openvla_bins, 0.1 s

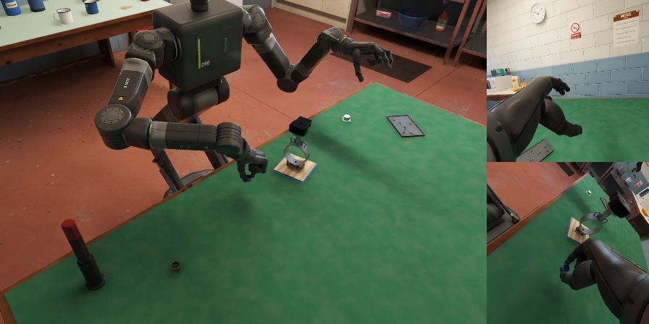R 18 46 1141, -2 80 59, 70 -41 58, 6, tips 15 32 124, 15 63 125, 6 43 69, -10 41 61, -21 40 55. L 444 -308 1224, 28 94 -19, -75 34 56, 80, tips 15 1 124, 24 -94 125, 6 -94 125, -10 -40 66, -21 -39 60. Base. Camera 835, 0 -77 -64

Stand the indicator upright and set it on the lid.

130 122 122 112 123 129 0 128 128 128 128 128 128 128 128 128 128 128 128 128 128 128 128 128 128 128 128 128 213 128 128 128 128 128 128 128 128 128 128 128 128 128 128 128 128 128 128
